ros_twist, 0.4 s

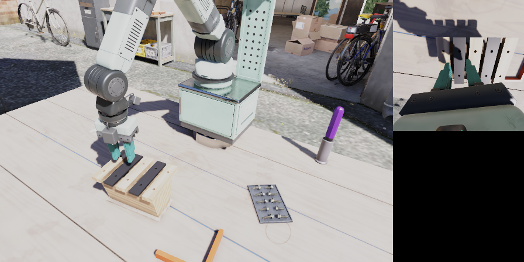R 456 -51 159, -9 -3 -100, -34 94 0, 35. Camera 817 419 596, -72 -45 -53, -55 84 2

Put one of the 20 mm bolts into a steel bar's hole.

twist: {linear: {x: -0.073, y: 0.199, z: 0.000}, angular: {x: -0.27, y: 0.41, z: 0.98}}
gripper: {position: 0.018}
